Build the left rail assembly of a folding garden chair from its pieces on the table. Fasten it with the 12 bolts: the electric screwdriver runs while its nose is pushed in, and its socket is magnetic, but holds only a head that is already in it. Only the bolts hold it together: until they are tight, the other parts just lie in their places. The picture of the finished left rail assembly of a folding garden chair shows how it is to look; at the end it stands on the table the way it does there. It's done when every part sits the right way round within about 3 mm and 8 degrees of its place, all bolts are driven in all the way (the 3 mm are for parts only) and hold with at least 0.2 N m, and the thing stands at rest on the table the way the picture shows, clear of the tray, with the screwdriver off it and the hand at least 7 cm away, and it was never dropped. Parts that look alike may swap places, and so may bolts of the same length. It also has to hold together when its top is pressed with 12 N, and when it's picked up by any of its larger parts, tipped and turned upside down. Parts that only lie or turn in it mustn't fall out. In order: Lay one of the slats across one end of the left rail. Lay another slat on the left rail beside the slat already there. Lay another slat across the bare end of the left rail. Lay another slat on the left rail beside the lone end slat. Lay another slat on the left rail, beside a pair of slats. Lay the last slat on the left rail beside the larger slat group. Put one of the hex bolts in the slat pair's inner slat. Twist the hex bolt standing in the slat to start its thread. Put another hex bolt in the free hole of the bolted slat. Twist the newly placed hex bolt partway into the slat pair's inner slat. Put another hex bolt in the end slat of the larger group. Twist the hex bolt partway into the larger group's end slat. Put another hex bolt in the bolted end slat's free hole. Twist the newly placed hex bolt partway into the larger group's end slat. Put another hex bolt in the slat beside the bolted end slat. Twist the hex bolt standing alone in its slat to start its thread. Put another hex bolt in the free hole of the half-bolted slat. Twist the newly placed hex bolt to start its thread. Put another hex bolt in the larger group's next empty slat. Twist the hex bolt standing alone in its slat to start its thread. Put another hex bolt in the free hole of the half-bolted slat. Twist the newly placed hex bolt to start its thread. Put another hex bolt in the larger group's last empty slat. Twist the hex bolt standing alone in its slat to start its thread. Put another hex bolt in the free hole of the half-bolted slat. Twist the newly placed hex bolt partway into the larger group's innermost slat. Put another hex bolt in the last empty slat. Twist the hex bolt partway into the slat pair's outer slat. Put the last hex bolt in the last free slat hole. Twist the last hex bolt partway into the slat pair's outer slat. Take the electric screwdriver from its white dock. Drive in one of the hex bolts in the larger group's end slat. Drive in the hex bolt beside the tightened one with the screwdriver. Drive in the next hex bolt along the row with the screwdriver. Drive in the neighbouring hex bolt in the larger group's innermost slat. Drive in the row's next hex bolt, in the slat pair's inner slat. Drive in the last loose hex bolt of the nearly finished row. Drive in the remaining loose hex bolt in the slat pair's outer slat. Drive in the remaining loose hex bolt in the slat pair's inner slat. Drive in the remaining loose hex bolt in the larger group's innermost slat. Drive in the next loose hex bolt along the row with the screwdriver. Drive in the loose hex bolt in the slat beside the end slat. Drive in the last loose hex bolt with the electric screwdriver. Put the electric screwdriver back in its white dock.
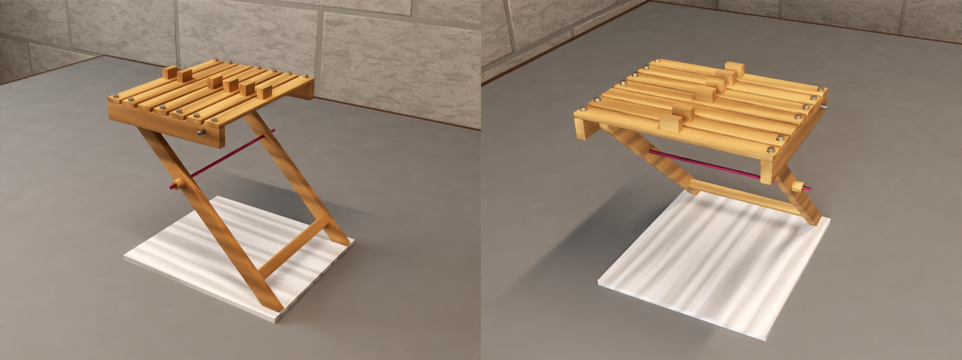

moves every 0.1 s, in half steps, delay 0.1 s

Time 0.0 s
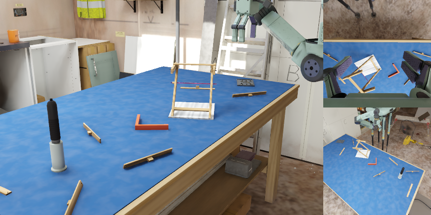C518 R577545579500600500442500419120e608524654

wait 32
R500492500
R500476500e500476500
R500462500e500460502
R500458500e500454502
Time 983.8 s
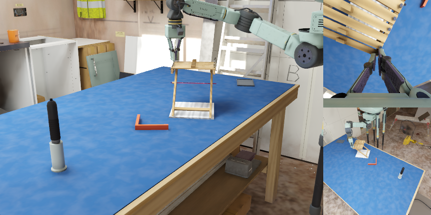C518 R515576668499600503404500472006e601537686

hold
R500504500
hold
hold
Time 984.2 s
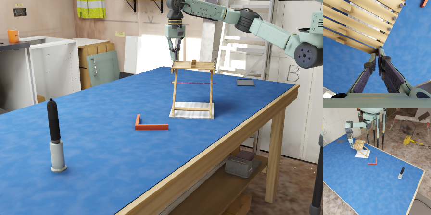C518 R515576668499600503404500473005e601537686

hold
R500506500500516500500
R502504502500550500500
R504504500500576500500
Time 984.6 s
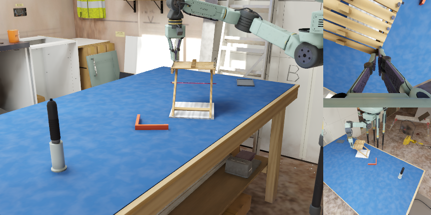C518 R516576668499600503401500488005e601537686

R504504500500588500500
R504504500500592500500
R504504498500592498500
R504504498500592498500
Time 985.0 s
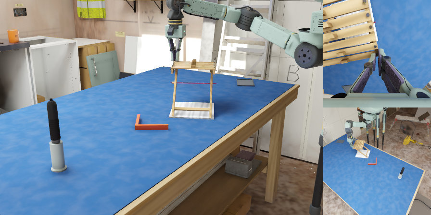C518 R516576668501600503409500542005e602535686

R504504498500590500500
R504504496500592500500
R502504496500590500500
R502506496500590498500
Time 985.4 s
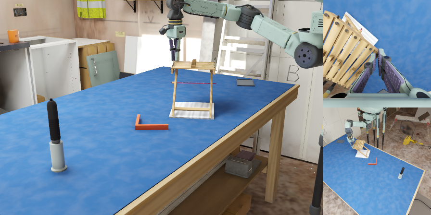C518 R517576667502600502453500588005e602533685

R502506496500590498500
R500504496500592498500
R500504496500590500500
R500504496500572500500
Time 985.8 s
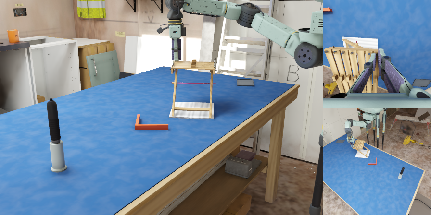C518 R517576666504600500516500599005e602531684

R500504498500540500500
hold
hold
hold
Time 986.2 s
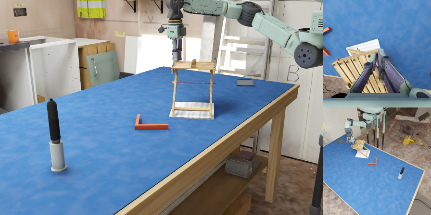C518 R517576666503600499540500591005e603529684

hold
hold
hold
R500504500500500498514
R500504500500500498506
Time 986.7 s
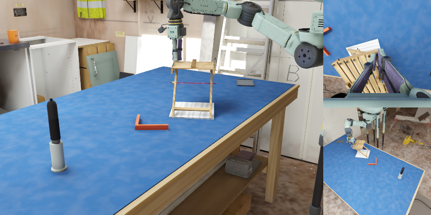C518 R517576666503600499540500591006e603529683

hold
R500502498
R500502498500498500500
R500500500500488500500
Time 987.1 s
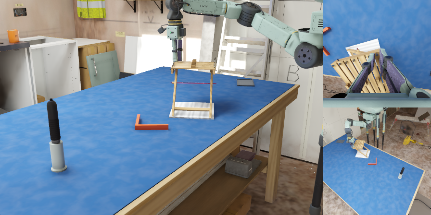C518 R517576666504600499540500591012e602529683

R500498502502472500500
R500500504502452500500
R500500504500438500500
R500500504500432500500
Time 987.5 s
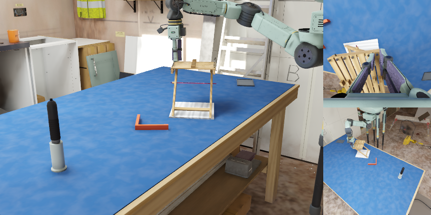C518 R517576666504600500522499598012e602530683

R500500504500430500500
R500500502500428500500
R500500504500428500500
R498500502500430500500
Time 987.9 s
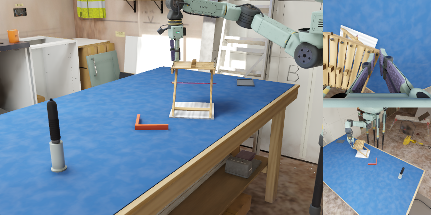C518 R517576667503600502465499594012e602533685

R498500504500430500500
R498500502500428500500
R498500502500428500500
R498500502500428500500
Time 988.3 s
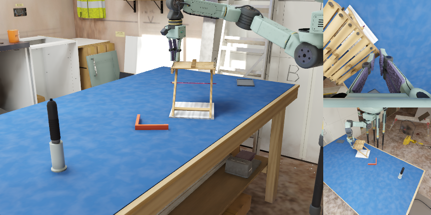C518 R517576668502600503423499564012e602534685

R498502502500430500500
R496500502500430500500
R496500502500428500500
R496500500500430500500
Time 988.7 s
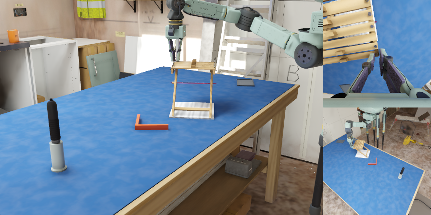C518 R516576668500600503402499518012e602536686

R496500500500434500500
R498500500500452500500
R500500500500470500488
R500500500
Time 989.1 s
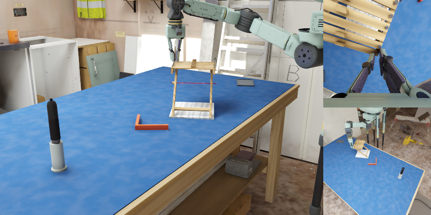C518 R515576668499600503403499476012e601538687

R500500500500496500500
hold
R500502500
hold
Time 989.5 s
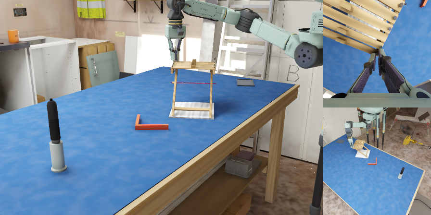C518 R515576668498600503404499473006e601538687

R500504500
R500506500
hold
R500504500
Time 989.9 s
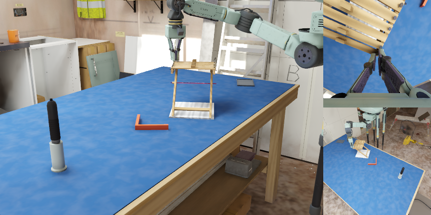C518 R515576668498600503404499473006e601538687

R500504500500506500500
R502504500500536500500
R502504500500568500500
R504504500500586500500
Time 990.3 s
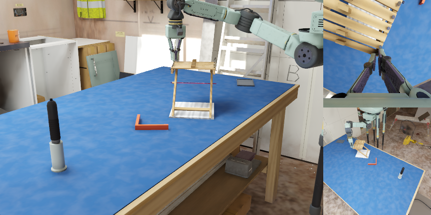C518 R516576668498600503402499483006e602537687

R504504498500588500500
R504504498500590500500
R502504498500592500500
R502504498500592500500
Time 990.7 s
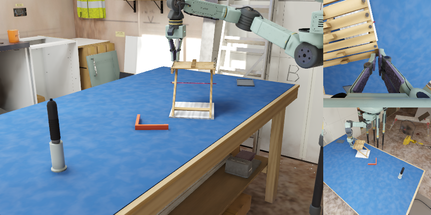C518 R517576668500600503410499543006e602535686

R502504496500592500500
R502504496500590500500
R500506496500590500500
R500504496500590500500
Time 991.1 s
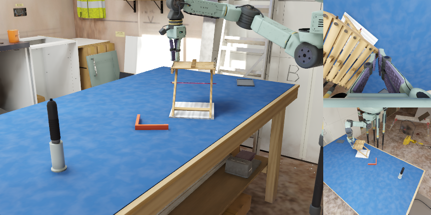C518 R517576667503600502463499593006e602532685

R498504496500590500500
R498506496500590500500
R498504496500584500500
R498500498500554500500
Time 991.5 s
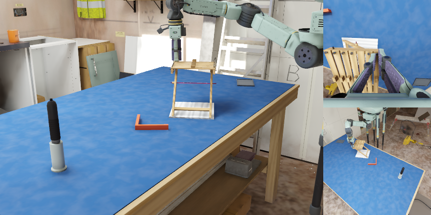C518 R517576666503600500525499597006e603530684

R498498500
hold
hold
hold
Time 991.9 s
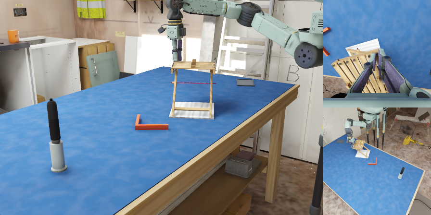C518 R517576666504600499541499591006e602530683

hold
hold
hold
hold
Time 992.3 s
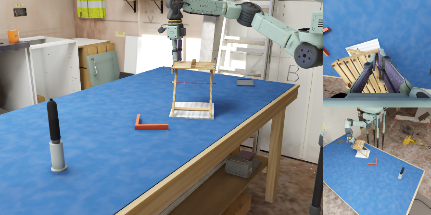C518 R517576666504600500541499591006e602529683

hold
hold
hold
hold
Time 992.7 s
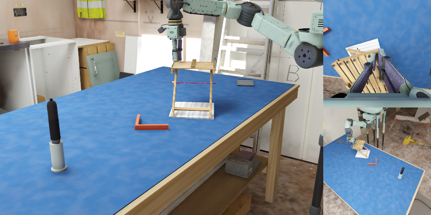C518 R517576666504600500541499591006e602529683

R500498500500500500514
R500498500500500500506
hold
hold
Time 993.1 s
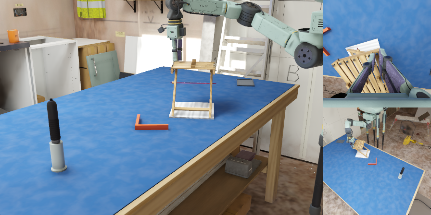C518 R517576666504600500541499591012e602529683

hold
hold
hold
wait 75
R500494500
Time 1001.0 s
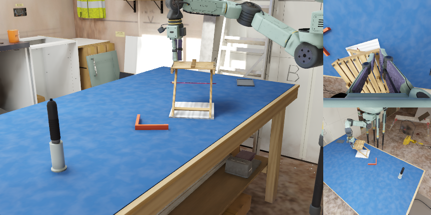C518 R517576666504600500541499591012e602529683

R500484500
R500472500
R502466500
R502470500
